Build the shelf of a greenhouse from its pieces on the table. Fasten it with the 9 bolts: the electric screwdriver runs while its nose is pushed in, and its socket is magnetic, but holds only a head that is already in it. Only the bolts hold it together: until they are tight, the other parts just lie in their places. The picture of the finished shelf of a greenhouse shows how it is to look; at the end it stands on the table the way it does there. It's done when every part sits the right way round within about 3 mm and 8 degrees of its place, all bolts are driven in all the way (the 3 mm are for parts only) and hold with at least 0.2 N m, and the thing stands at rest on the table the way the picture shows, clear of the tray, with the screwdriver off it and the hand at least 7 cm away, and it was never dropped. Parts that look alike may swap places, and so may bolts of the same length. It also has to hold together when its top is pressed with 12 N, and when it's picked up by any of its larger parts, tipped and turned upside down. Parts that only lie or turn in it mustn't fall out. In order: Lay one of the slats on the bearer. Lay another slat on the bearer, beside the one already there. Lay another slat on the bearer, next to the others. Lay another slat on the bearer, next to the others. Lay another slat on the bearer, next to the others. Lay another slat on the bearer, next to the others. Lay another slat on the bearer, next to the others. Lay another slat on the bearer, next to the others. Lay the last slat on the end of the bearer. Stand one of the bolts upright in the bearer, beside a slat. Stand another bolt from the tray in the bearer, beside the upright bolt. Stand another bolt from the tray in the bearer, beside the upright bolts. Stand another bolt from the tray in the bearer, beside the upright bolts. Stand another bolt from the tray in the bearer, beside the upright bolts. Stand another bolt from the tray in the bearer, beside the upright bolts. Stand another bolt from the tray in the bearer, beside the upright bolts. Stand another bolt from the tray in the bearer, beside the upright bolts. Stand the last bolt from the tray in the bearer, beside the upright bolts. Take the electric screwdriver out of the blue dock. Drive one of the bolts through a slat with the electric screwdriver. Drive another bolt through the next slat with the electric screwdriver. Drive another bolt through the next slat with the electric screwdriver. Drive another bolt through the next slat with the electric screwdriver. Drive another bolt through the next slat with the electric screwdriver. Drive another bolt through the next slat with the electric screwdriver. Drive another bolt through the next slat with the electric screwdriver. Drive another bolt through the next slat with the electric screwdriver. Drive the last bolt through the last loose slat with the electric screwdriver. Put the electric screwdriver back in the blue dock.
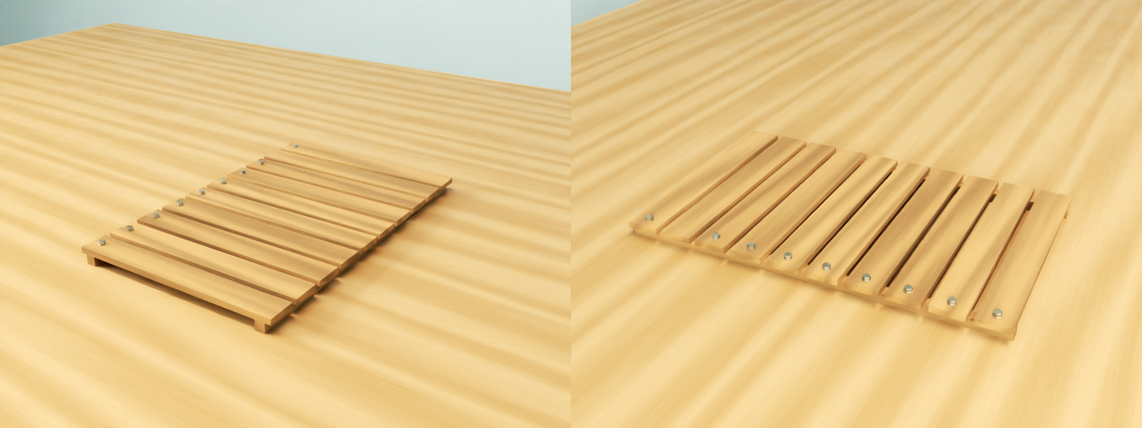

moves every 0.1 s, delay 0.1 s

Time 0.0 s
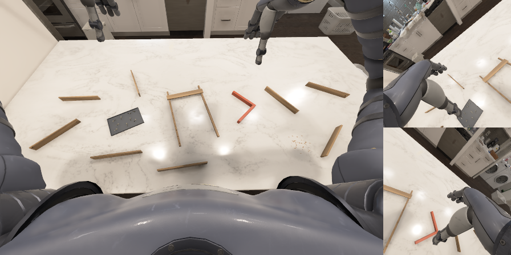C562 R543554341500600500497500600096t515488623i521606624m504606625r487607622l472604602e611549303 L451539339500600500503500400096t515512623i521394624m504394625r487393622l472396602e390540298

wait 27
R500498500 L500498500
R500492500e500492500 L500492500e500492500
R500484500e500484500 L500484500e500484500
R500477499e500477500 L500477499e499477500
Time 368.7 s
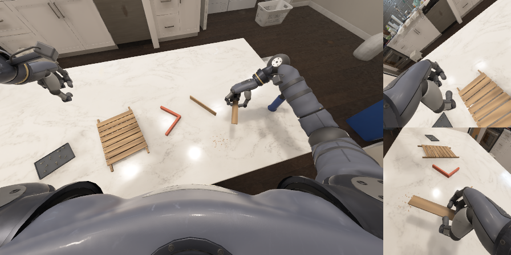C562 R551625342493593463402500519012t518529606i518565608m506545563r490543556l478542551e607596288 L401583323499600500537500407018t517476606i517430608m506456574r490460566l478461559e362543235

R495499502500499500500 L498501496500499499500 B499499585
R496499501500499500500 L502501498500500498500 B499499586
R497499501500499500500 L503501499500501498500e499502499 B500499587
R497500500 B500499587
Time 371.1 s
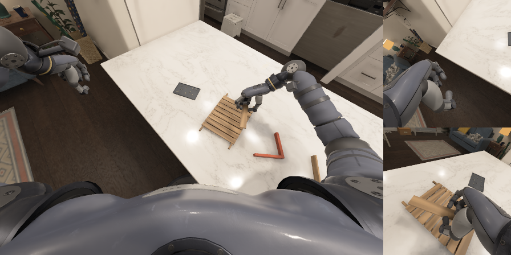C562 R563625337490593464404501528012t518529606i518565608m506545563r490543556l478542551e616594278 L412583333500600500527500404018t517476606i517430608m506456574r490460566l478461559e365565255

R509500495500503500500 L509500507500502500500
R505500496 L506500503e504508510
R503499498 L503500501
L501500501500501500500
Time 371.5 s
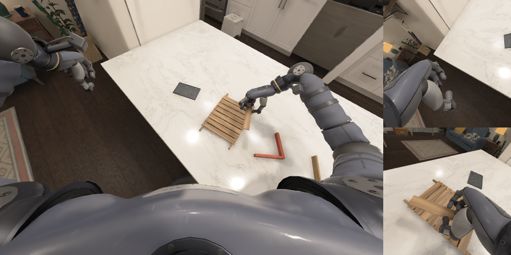C562 R566625335488593465405500532012t518529606i518565608m506545563r490543556l478542551e619593274 L415582336500600500525500403018t517476606i517430608m506456574r490460566l478461559e368569261

hold
L500500500
hold
hold
B500500500
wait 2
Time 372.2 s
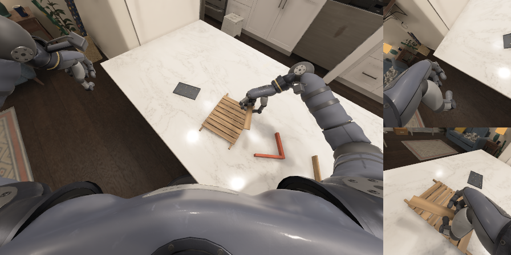C562 R566625335488593464405500532012t518529606i518565608m506545563r490543556l478542551e620593274 L415582336500600500524500403018t517476606i517430608m506456574r490460566l478461559e368570262

hold
hold
hold
hold
hold
Rt501505498
hold
hold
hold
hold
Rt500505498
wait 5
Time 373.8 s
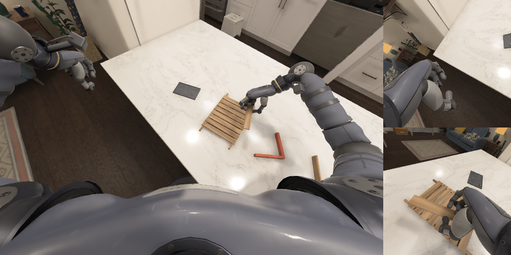C562 R566625335488593464405500532012t518528606i518565608m506545563r490543556l478542551e620593274 L415582336500600500524500403018t517476606i517430608m506456574r490460566l478461559e368570262

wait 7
R498500499500499500500
R492501498500496500500
R484503497500492499500e495500510
R477504496500488499500e493498515
R471505494500484499500e489498519
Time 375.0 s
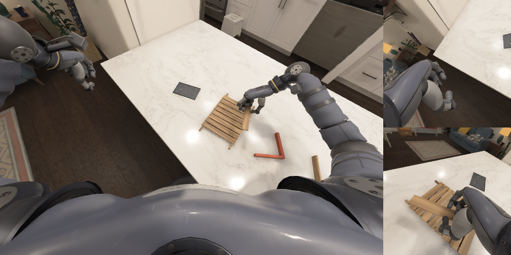C562 R563625334491593464403501526012t518528606i518565608m506545563r490543556l478542551e618593276 L415582336500600500524500403018t517476606i517430608m506456574r490460566l478461559e368570262

R466505491500481499500e486498523
R463505488500478499500e484497526
R462506485500475499500e481495528
R462506483500473499500e479492529
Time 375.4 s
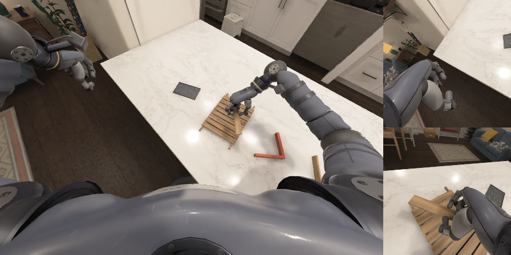C562 R550627330503593463400502499012t518528606i518565608m506545563r490543556l478542551e613592285 L415582336500600500524500403018t517476606i517430608m506456574r490460566l478461559e368570262

R464506481501472499500e478489530
R469506480501471498500e479487529
R475506480501472498500e479486527
R481505481501473499500e481485523
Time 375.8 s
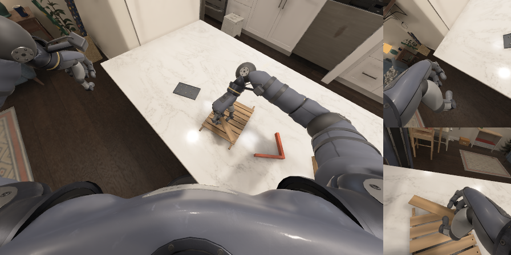C562 R535630323520593468409505458012t518528606i518565608m506545563r490543556l478542551e604588298 L415582336500600500524500403018t517476606i517430608m506456574r490460566l478461559e368570262

R487505482501475500500e484484520
R492505485501478499500e487484517
R497504488500482499500e490486513
R499503492500486500500e493488509
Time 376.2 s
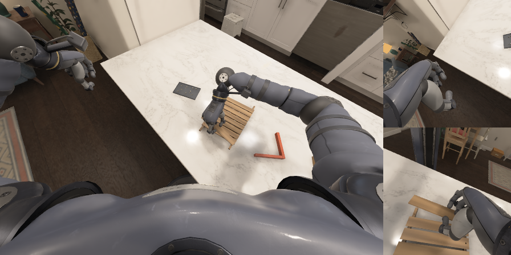C562 R530633315532593481433508426012t518528606i518565608m506545563r490543556l478542551e595579308 L415582336500600500524500403018t517476606i517430608m506456574r490460566l478461559e368570262

R500503495500491500500
R500501497500495500500
hold
hold
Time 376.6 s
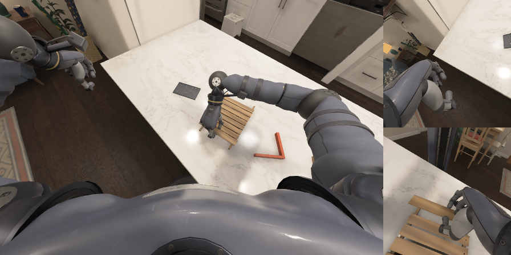C562 R530634313535592484443508419012t518528606i518565608m506545563r490543556l478542551e594578309 L415582336500600500524500403018t517476606i517430608m506456574r490460566l478461559e368570262

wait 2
R501502500e501497501
R501508500
R500515500501500500500
R500519499
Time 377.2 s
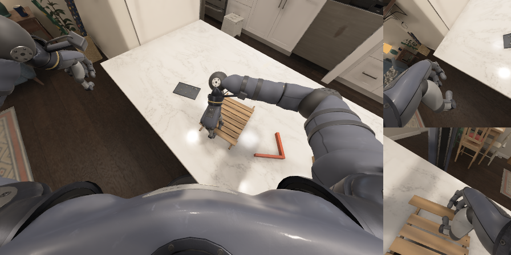C562 R530635313535593484443508418012t518528606i518565608m506545563r490543556l478542551e594578309 L415582336500600500524500403018t517476606i517430608m506456574r490460566l478461559e368570262

R500519499
R500514500
R500509500
hold
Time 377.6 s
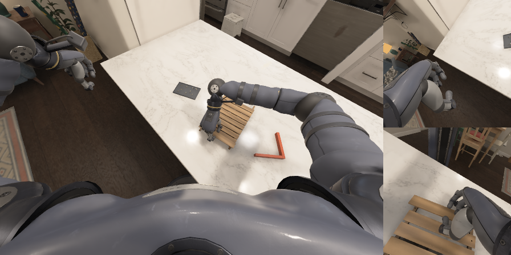C562 R530642313535593485443508418012t518528606i518565608m506545563r490543556l478542551e593581308 L415582336500600500524500403018t517476606i517430608m506456574r490460566l478461559e368570262

hold
hold
hold
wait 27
Rt499505498
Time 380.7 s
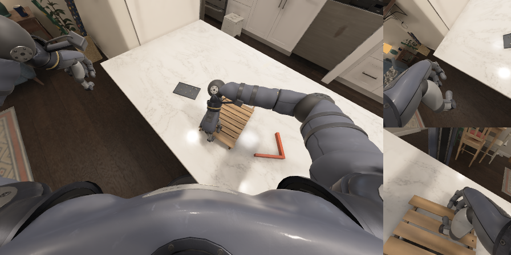C562 R530643313535593485443508418012t518528606i518565608m506545563r490543556l478542551e593582308 L415582336500600500524500403018t517476606i517430608m506456574r490460566l478461559e368570262

hold
hold
R500502500
R500506501500501500500t501505498
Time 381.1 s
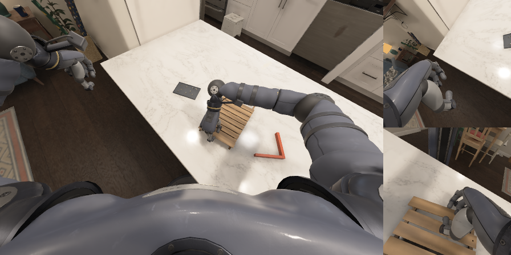C562 R530643313535593485443508418012t517529606i518565608m506545563r490543556l478542551e593582308 L415582336500600500524500403018t517476606i517430608m506456574r490460566l478461559e368570262

R499509501
R500509500
R500508500
R500506500
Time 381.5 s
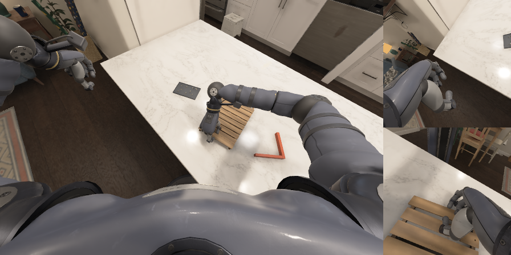C562 R530647313535593485442508419012t518529606i518565608m506545563r490543556l478542551e592583308 L415582336500600500524500403018t517476606i517430608m506456574r490460566l478461559e368570262

R500504500
R500503500
hold
hold
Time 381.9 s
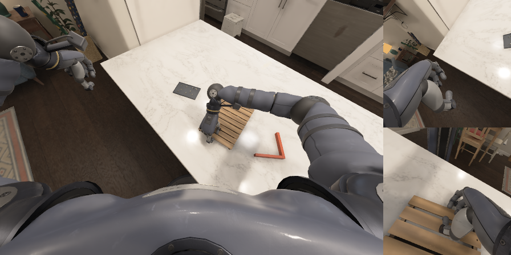C562 R530649313534593485442508419012t518529606i518565608m506545563r490543556l478542551e591584308 L415582336500600500524500403018t517476606i517430608m506456574r490460566l478461559e368570262

hold
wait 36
R500500499501500499500
R500500499503500498500
R499500499504500498500t500503499i500497499
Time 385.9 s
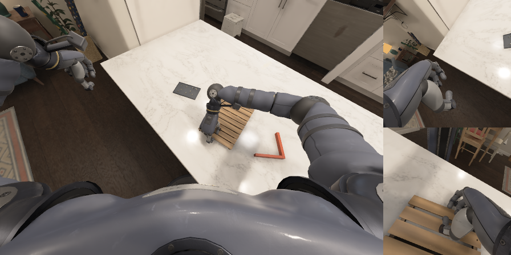C562 R530649313535593485442509419012t518529606i518565608m506545563r490543556l478542551e591584308 L415582336500600500524500403018t517476606i517430608m506456574r490460566l478461559e368570262

Rt500501500i500499500
R500500500501500499500t500499500i500501500
Rt500497500i500503500
Rt500496500i500504500
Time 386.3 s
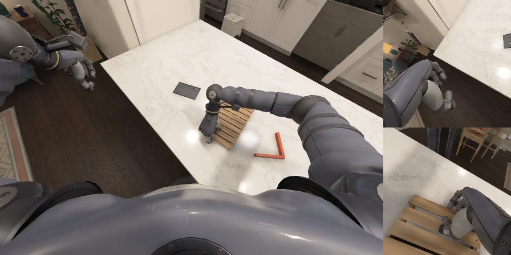C562 R530649313537592489442513419012t518528607i518565608m506545563r490543556l478542551e591583308 L415582336500600500524500403018t517476606i517430608m506456574r490460566l478461559e368570262

Rm500500502r500499501l500499501
Rt499498500m500499506r500497503l500499504
Rm500498507r500498506l500499503
R500499499501500500500i499500500m500499507l501499506
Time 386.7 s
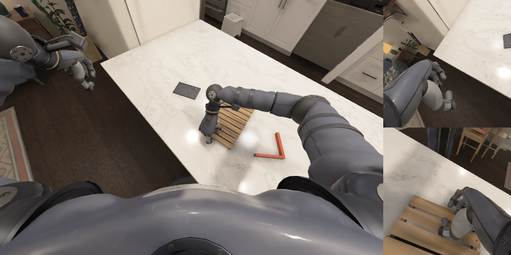C562 R530649313537592489442514419018t518524606i518569608m506544565r490541557l478541552e591583308 L415582336500600500524500403018t517476606i517430608m506456574r490460566l478461559e368570262

R502499499503500498500m500500505
R503500500503500497500m500501504r500500502l501499504
R503501501r500500502l500500502
R502500501r500500502l500500501
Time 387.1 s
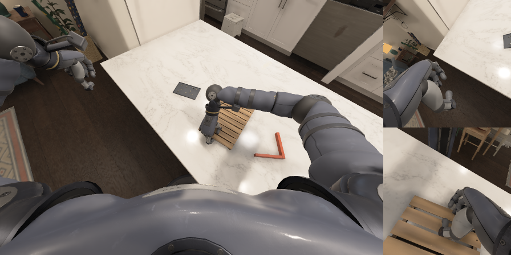C562 R530648313539592492443517420018t517524606i517569608m506543573r490540563l479539558e592583308 L415582336500600500524500403018t517476606i517430608m506456574r490460566l478461559e368570262

R502500501r500500502
R501500501r500500502
R501500501
hold
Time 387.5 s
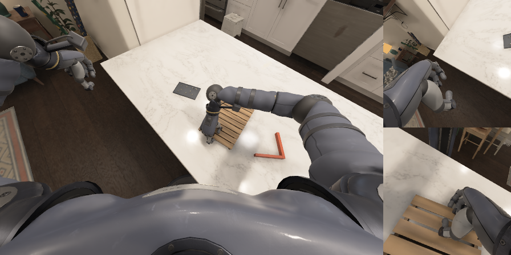C562 R531649314540591492443518420018t517524606i517569608m506544574r490540565l479539559e592583308 L415582336500600500524500403018t517476606i517430608m506456574r490460566l478461559e368570262

R500499501
hold
R499498499
R498495499500500501500
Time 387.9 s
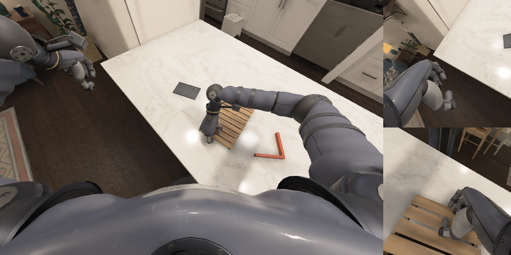C562 R531648314540591492443518420018t517524606i517570608m506544574r490540566l479539559e592583308 L415582336500600500524500403018t517476606i517430608m506456574r490460566l478461559e368570262

R497491500498500502500
R497491501497500503500
hold
R500499500499500500500
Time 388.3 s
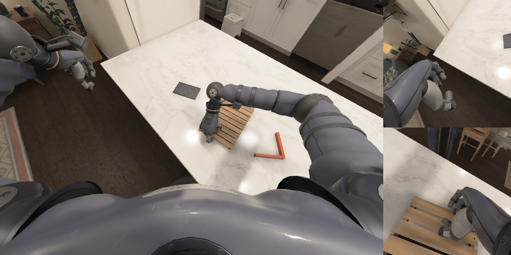C562 R530645314537592489442514419018t517524606i517569608m506544574r490540566l479539559e592582308 L415582336500600500524500403018t517476606i517430608m506456574r490460566l478461559e368570262

hold
R500500500
hold
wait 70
R501497500
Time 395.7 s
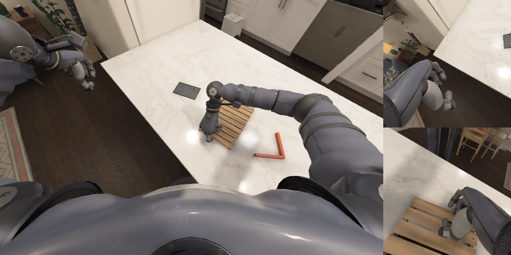C562 R530645314537592489442514419018t517524606i517569608m506544574r490540566l479539559e592582308 L415582336500600500524500403018t517476606i517430608m506456574r490460566l478461559e368570262

R501491500
R501486500e503490502
R500482499
R500482499
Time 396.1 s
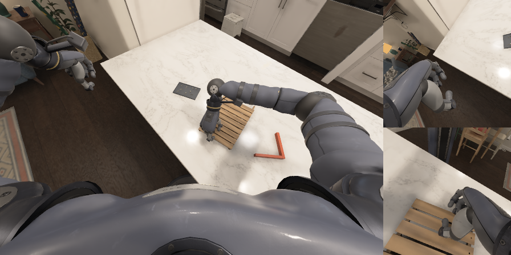C562 R530641314537592489442514419018t517524606i517569608m506544574r490540566l479539559e593579309 L415583336500600500524500403018t517476606i517430608m506456574r490460566l478461559e368570262

R500485499
R501490499
hold
hold
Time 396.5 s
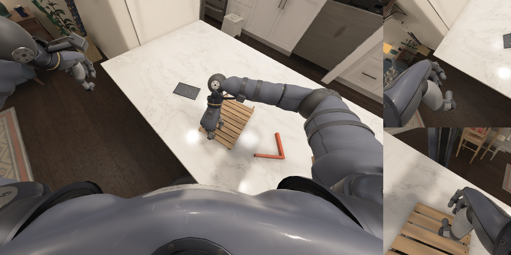C562 R530636314537592489443514419018t517524606i517569608m506544574r490540566l479539559e594578309 L415583336500600500524500403018t517476606i517430608m506456574r490460566l478461559e368570262

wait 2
B500500498
R502500499500501500500 L504500502500501500500 B500500489
R508500498500502500500 L511500508500503500500 B500500474
R516500496500505500500 L520500514500505500500 B500500459
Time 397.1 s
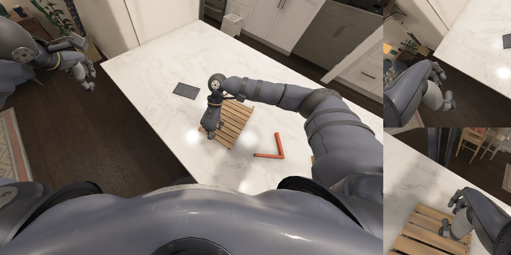C562 R531636313537592489442514420018t517524606i517569608m506544574r490540566l479539559e597578307 L416583337500600500523500403018t517476606i517430608m506456574r490460566l478461559e371571266

R521500494500506501500 L527499517500506500500 B500500446
R521500493500506501500 L528499517500506501500 B500500436
R518500492500505500500 L524499513500505501500 B500500429
R513500493500504500500 L518499510500504500500 B500500426
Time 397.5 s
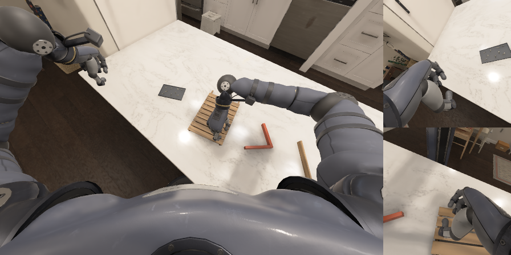C562 R539636311536592486435513425018t517524606i517569608m506544574r490540566l479539559e606577300 L426583343500600500515500401018t517476606i517430608m506456574r490460566l478461559e378575279

R508500496500503500500 L511500506 B500500426
L504500502500501500500 B500500429
R499500500 L498500499501500500500 B500500436
R494499502500498500500 L492500495501498500500 B500500445
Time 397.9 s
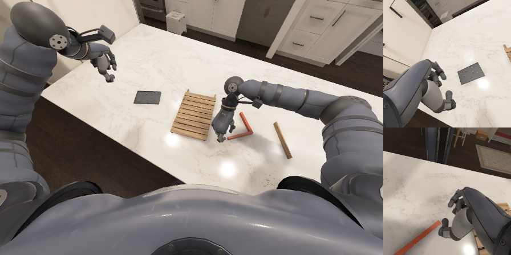C562 R541636309535592484433513427018t517524606i517569608m506544574r490540566l479539559e608577299 L430583346500600499512499401018t517476606i517430608m506456574r490460566l478461559e379576281

R489499504500496499500 L485500491500497500500 B500500458
R484499506500495499500 L479500487500496500500 B500500472
R481500507500494500500 L474500485500494499500 B500500487
R480500506500494500500 L474500483500494499500
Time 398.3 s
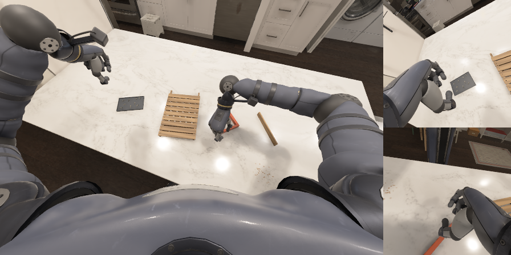C562 R537636311536592486437513424018t517524606i517569608m506544574r490540566l479539559e600578305 L423583342499600500517500401018t517476606i517430608m506456574r490460566l478461559e373574271

R483500505500495500500e482499512 L477500484500495500500
R488500504500496500500 L485500489500496500500
R495500502 L493500495
R498500501 L498500498
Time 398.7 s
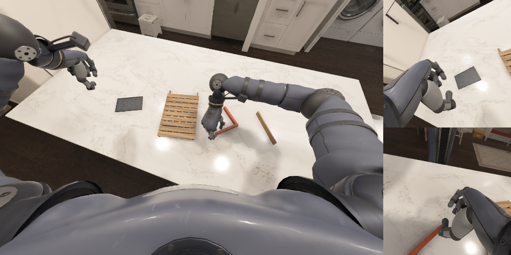C562 R531636314537592488442513420018t517524606i517569608m506544574r490540566l479539559e595577309 L416582337500600500523500403018t517476606i517430608m506456574r490460566l478461559e369571263

hold
hold
hold
hold
hold
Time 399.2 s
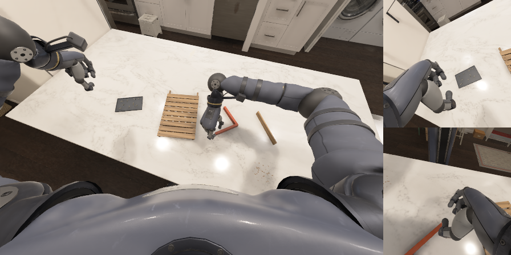C562 R530636314537592489442513419018t517524606i517569608m506544574r490540566l479539559e594577309 L415583336500600500524500403018t517476606i517430608m506456574r490460566l478461559e368570262

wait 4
R500498500t500503500i500496500
R500488500t501505500i501495500
R501476501
R501471500t500500499i500499499
R500473500t500502499i500497498m500500498r500500498l500500499
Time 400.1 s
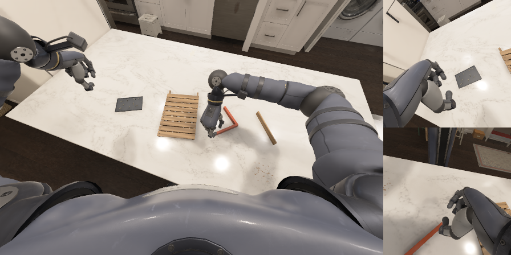C562 R530629314537592489442513419012t518528606i518565608m506544574r490540566l479539559e595574310 L415583336500600500524500403018t517476606i517430608m506456574r490460566l478461559e368570262

R500482500t500504499i501495498m500500497r500500497l500500497
Rt500504499m500500497l501500497
Rt500500501i500502501m500500502r500500502l500500501
Rm500500502r500500502l500500502
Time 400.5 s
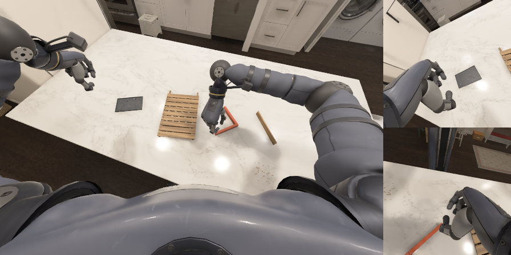C562 R530623314537592489442513419006t518531605i519561606m506544571r490540563l479539557e595572310 L415583336500600500524500403018t517476606i517430608m506456574r490460566l478461559e368570262

Rt500498501m500500502r500500502
R501501500500501501500m500500501l500500501
R505503504499504503500
R514507510498508506500m500500501e516508487
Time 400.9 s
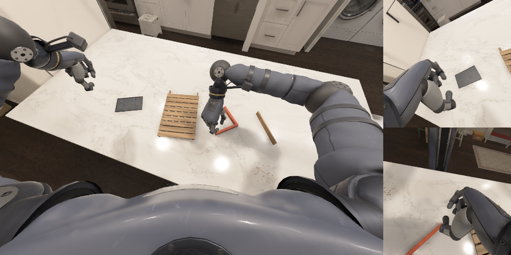C562 R531623314537592488442513420010t517530606i518565607m506544573r490540566l479539559e596572310 L415583336500600500524500403018t517476606i517430608m506456574r490460566l478461559e368570262

R525513517497513510500e526515477
R539518521498518512500e535517468
R554521522500522511500e540516459
R567522521502524510500e541511453
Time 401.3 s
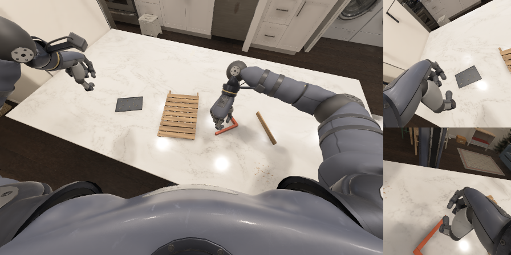C562 R540628320522596480427502431010t517529606i518565607m506544574r490540566l479539559e606577301 L415583336500600500524500403018t517476606i517430608m506456574r490460566l478461559e369570262

R578521517503524507500e539504450
R584518511505522503500e535498452
R582513506506519500500
R572507501506515498500e524490464
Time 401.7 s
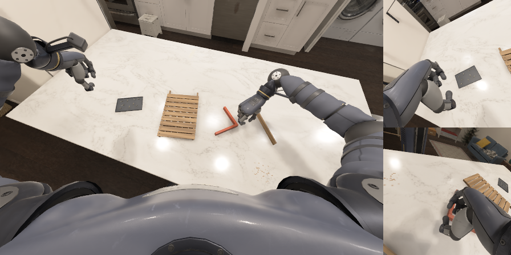C562 R571637328504598479408495460010t517529606i518565607m506544574r490540566l479539559e622580281 L415583336500600500524500403018t517476606i517430608m506456574r490460566l478461559e368570261

R555502499505511498500
R534500498503506498500
R514499500502503498500
hold
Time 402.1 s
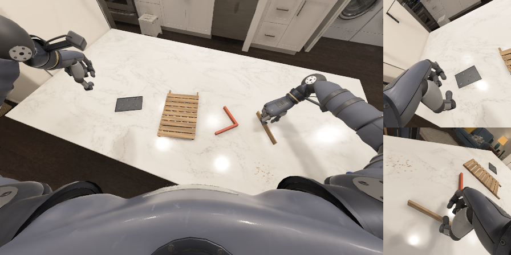C562 R595638328503599486403499476010t517529606i518565607m506544574r490540566l479539559e630575270 L415582336500600500524500403018t517476606i517430608m506456574r490460566l478461559e368570262

hold
hold
hold
hold
hold
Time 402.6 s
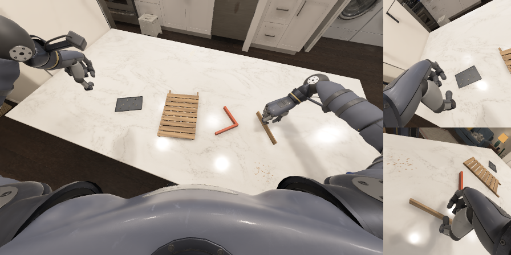C562 R596638328504599487403500477010t517529606i518565607m506544574r490540566l479539559e631575269 L415582336500600500524500403018t517476606i517430608m506456574r490460566l478461559e368570262

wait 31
R500505499
R500511499
R499517499
R499519500
